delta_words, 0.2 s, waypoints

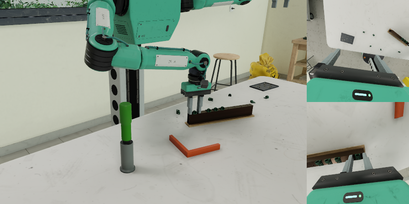R 169 437 1021, -1 100 1, -94 0 -33, 30. L 618 40 1406, -1 100 0, -76 0 -65, 110. Base. Camera 500, 0 36 93, 100 0 0

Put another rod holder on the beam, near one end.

R up 1 tipright 1 close 5 L right 0 B500501500
